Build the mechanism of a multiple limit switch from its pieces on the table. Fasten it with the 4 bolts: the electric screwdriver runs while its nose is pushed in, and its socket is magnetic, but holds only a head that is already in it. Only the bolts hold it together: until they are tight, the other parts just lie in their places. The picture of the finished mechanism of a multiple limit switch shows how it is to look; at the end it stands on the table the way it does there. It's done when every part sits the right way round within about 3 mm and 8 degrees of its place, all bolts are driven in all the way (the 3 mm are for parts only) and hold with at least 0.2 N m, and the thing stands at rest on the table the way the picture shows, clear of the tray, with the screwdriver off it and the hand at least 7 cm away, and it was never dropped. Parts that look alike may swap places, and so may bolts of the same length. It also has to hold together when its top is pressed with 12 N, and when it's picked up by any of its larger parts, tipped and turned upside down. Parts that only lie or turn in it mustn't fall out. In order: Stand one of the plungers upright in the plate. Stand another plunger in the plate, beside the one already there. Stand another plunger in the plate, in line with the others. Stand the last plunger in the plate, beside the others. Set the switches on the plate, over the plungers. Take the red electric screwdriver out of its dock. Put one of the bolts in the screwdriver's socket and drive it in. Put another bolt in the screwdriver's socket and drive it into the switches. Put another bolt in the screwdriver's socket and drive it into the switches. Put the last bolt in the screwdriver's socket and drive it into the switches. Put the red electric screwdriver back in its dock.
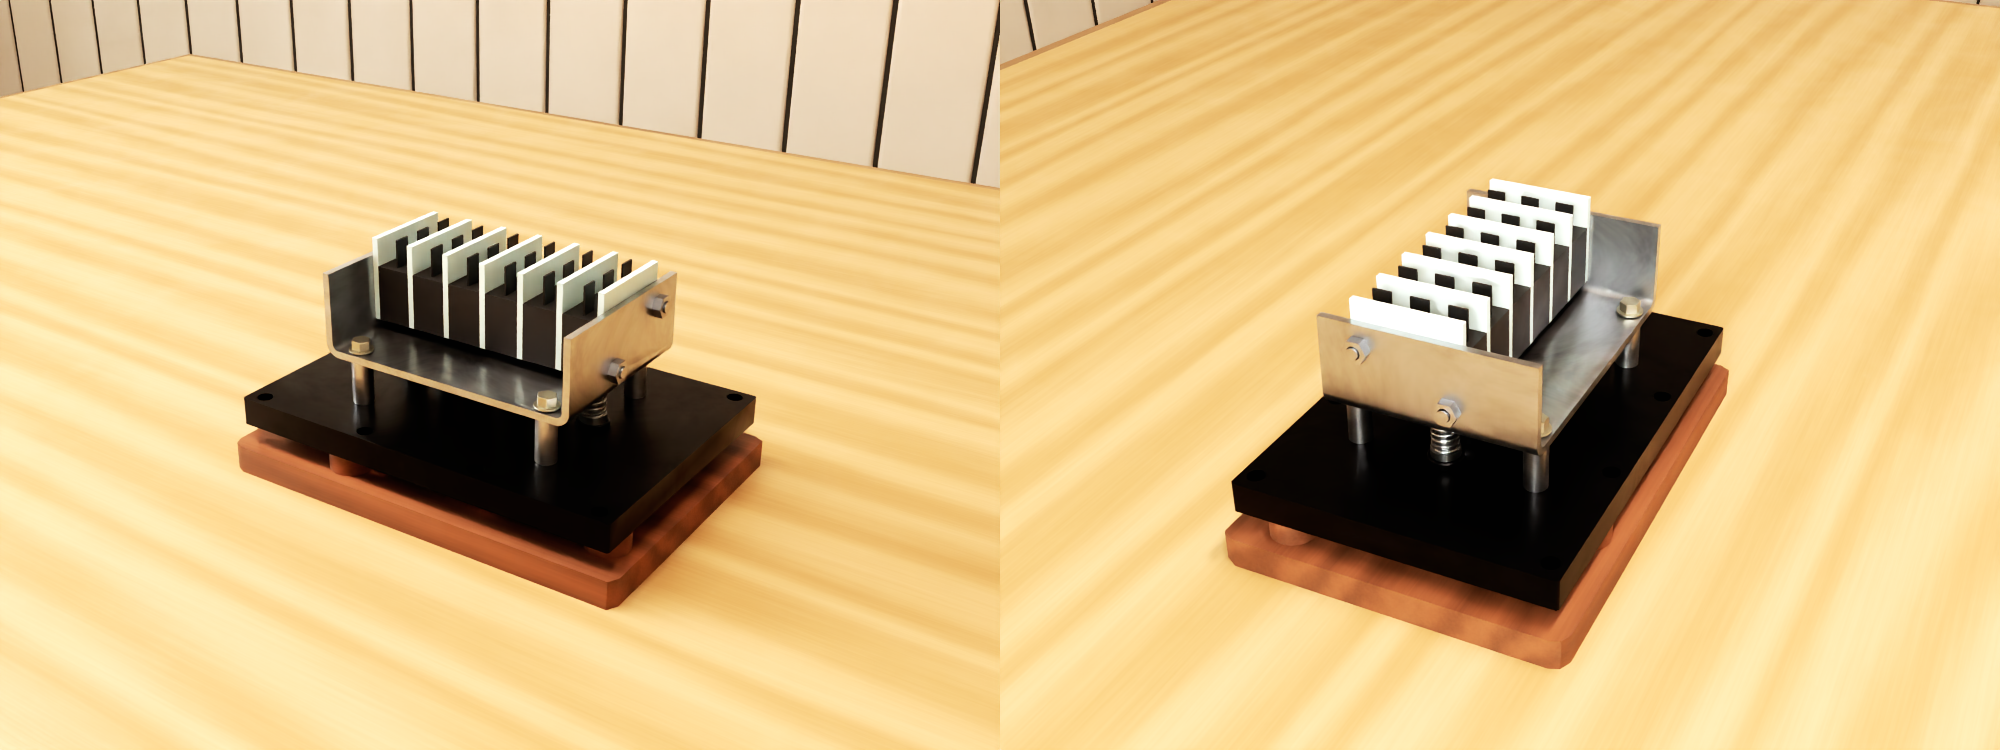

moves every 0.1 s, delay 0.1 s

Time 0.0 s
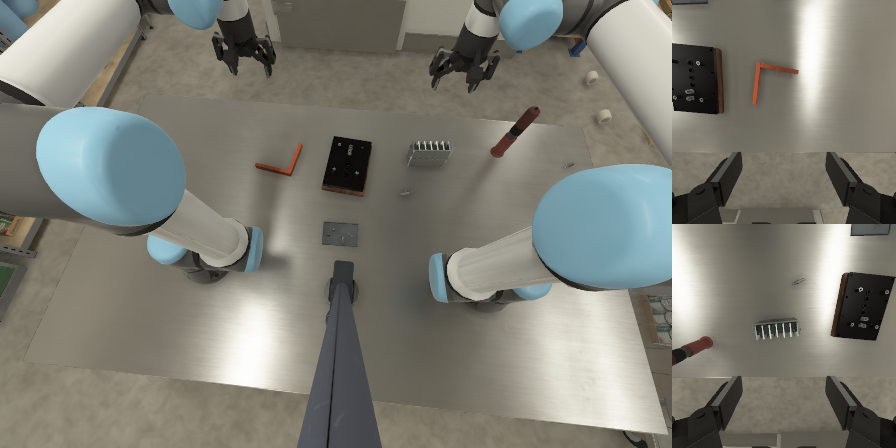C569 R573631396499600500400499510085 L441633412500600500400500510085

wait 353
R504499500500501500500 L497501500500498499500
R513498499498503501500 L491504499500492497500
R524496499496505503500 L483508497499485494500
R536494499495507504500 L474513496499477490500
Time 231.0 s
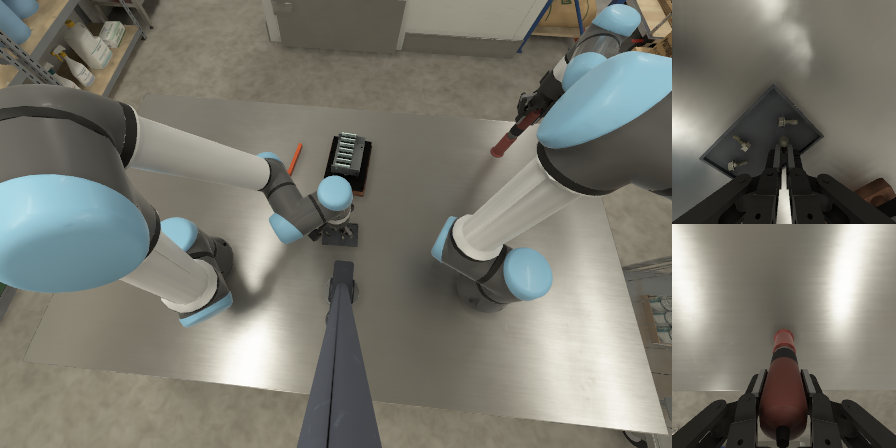C569 R646665401499600500400499510036 L499701327502599511433493574004

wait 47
L500500500
R500493500 L499493500
R500483500 L498484500
R500469500 L499473503499498500500
R500460500 L501464508498495500500
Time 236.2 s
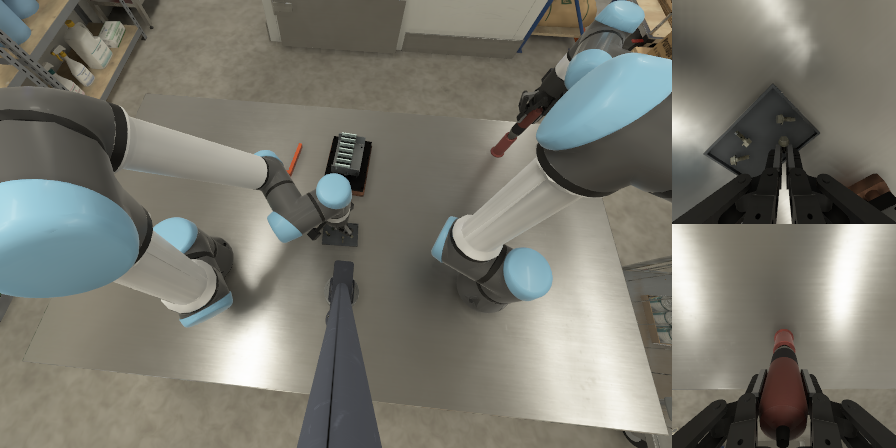C569 R645661401499600500400499510036 L498697327502599511432493573004

R501455500 L502462517495490500500
R500459499 L502466527492485499500
R492464500501495500500 L502471537490480499500
R481473501504489500500 L502476543489476499500
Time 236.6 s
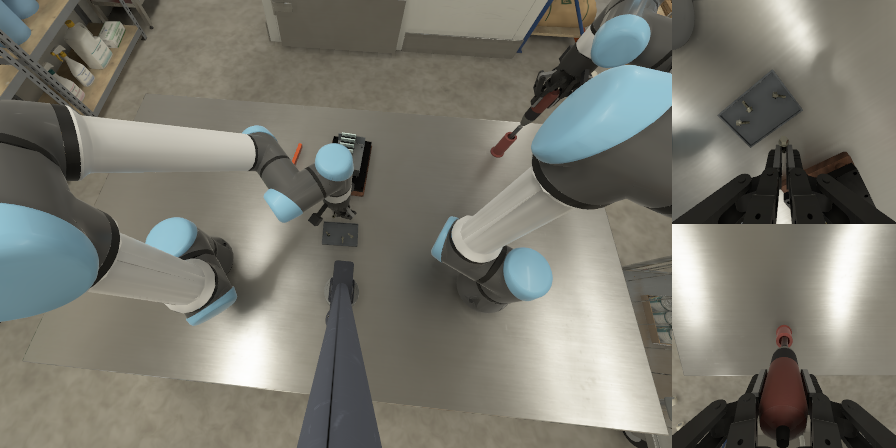C569 R644641401499600501400499507036 L499680338503600501418502557004

R471483502506483500500 L503479546488475498500
R463491501507478500500 L505481548488475497500
R458495502508475500500 L505484548488475498500
R456495502509474500500 L504485548487474498500
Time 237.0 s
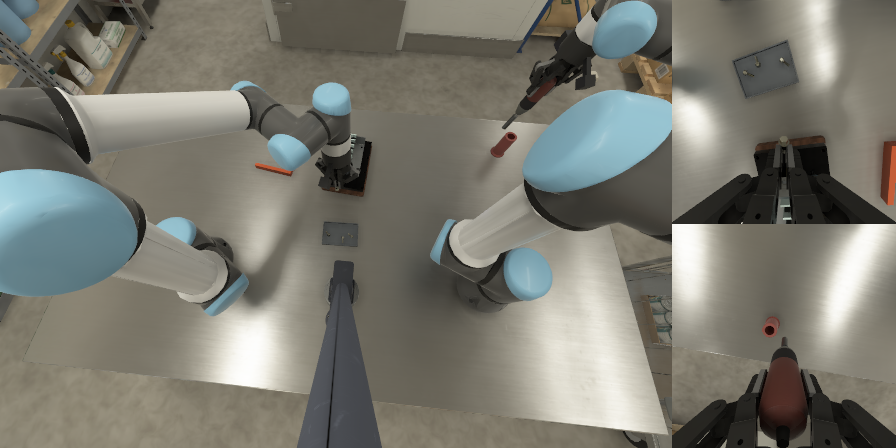C569 R632637401498600509402500481036 L501673356508599487404511526004

R457493501509475500500 L503487548487474497500
R457493500509475500500 L503489548488474497500
R457494500509474500500 L503492549487473498500
R456496501509474500500 L503494551487473498500
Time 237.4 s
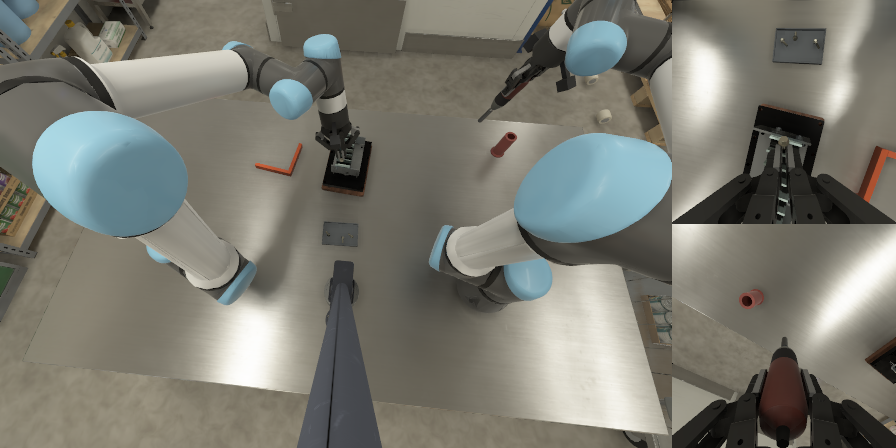C569 R612635402493598521416506446036 L502667377519594473402515485004

R456496502509475500500 L503497552487473497500
R456495503509475500500 L504500552488473497500
R456495503509475501500 L504503551488473497500
R456495504508475501500 L503505550488473497500
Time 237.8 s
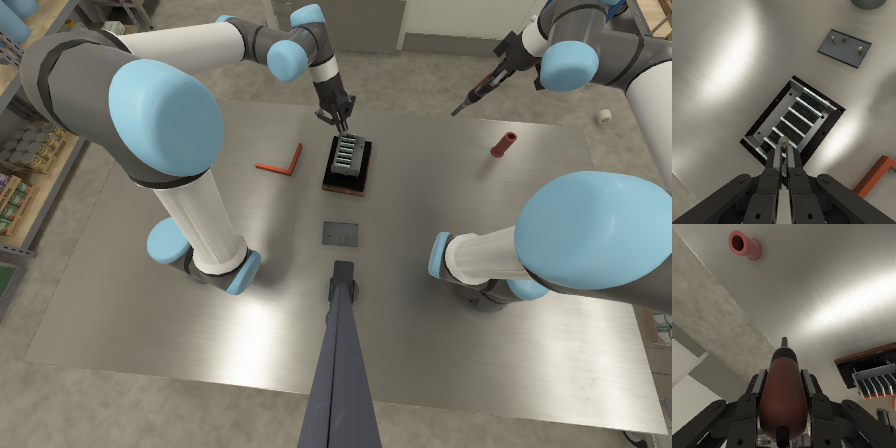C569 R593633403484594530442516420036 L503666399534588466418511445004

R457493503508474500500 L504507546488474497500
R457491501509475500500 L506509541489475497500
R456492500509475501500 L509510530491480497500
R457494500509475501500 L512510515495488498500
